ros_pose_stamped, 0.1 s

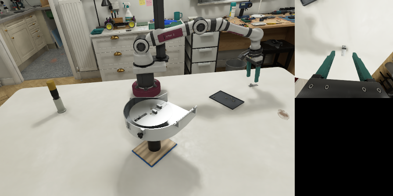R 40 600 58, -2 14 -99, -98 -19 0, 58. Camera 993 50 613, -83 -4 -56, 1 100 -9
pose: {position: {x: 0.0403, y: 0.6001, z: 0.0583}, orientation: {x: -0.768, y: 0.636, z: 0.055, w: 0.048}}
gripper: {position: 0.0576}

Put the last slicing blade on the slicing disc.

pose: {position: {x: 0.0405, y: 0.6016, z: 0.0513}, orientation: {x: -0.768, y: 0.636, z: 0.055, w: 0.048}}
gripper: {position: 0.0316}
